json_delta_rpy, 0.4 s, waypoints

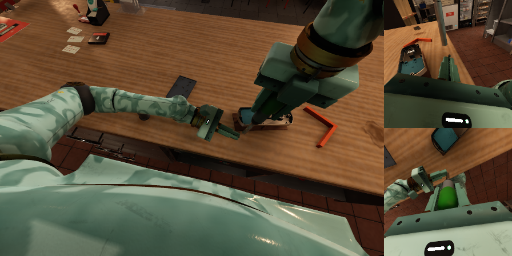R 353 -111 250, -1 0 -100, -24 -97 0, 35. L 354 -93 82, -16 -97 -20, -91 22 -34, 2. Base. Camera 169 13 489, 40 9 -91, 23 -97 0

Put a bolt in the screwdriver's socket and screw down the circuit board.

{"right": {"position": {"x": -7.2, "y": 4.5, "z": -8.0}, "rotation": {"roll": 0.1, "pitch": 0.1, "yaw": 0.2}, "grip": 0.23}, "left": {"position": {"x": -1.5, "y": -2.4, "z": 2.0}, "rotation": {"roll": -0.3, "pitch": 0.1, "yaw": 0.1}}, "base": {"forward": 0.0, "left": -0.3, "turn_left": 0.0}}
